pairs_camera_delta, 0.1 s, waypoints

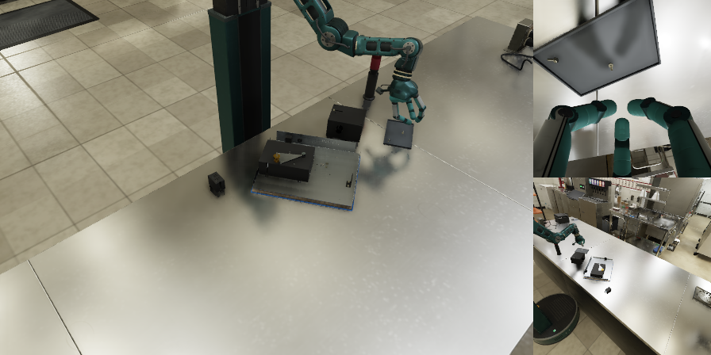R 506 -204 1440, 46 74 48, 85 -52 -2, 16, tips 0 -16 152, 14 8 152, -14 8 152. Base. Camera 932, 0 -72 -69

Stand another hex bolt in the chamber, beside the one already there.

position x=-5 y=+5 z=+8 rotation rx=-2.8 ry=-22.4 rz=-7.9 grip=+4 thumb thumb_x=+0 thumb_y=-2 thumb_z=+1 index index_x=+2 index_y=+1 index_z=+1 middle middle_x=-2 middle_y=+1 middle_z=+1 | base forward=+0 left=+0 turn_left=+0.0
